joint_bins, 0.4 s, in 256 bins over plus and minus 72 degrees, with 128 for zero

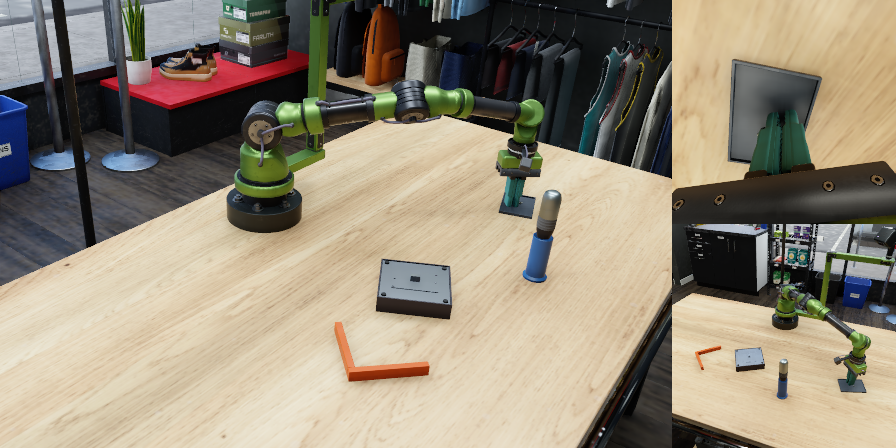R joints -33 74 46 41 -73 92 -95, 406 441 15, 0 0 -100, -77 -64 0, 6. Camera 931 -1023 732, -51 72 -48, 80 60 5

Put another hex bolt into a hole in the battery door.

128 124 127 128 129 133 125 0
